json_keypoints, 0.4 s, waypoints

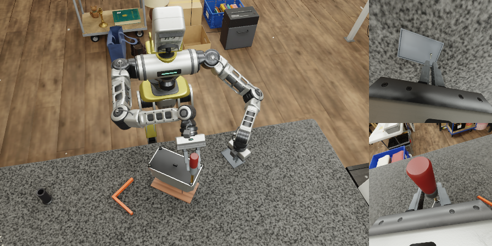R 622 -1 350, 79 -3 -61, -4 -100 0, 32. L 469 279 51, -1 3 -100, 90 43 1, 7. Base. Camera 1125 -171 1316, -59 15 -79, 21 98 3
{"right": {"points": [527.6, 3.1, 424.1, 623.3, 25.2, 350.5, 621.1, -26.7, 350.3]}, "left": {"points": [469.9, 275.3, 171.0, 480.8, 284.9, 51.1, 456.6, 273.4, 51.0]}, "base": [0.0, 0.0, 0.000]}

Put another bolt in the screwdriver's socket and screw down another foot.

{"right": {"points": [527.0, 3.3, 424.9, 622.2, 9.4, 351.4, 621.3, -10.6, 351.3]}, "left": {"points": [468.0, 281.4, 148.5, 480.9, 288.4, 28.6, 456.7, 273.4, 28.5]}}
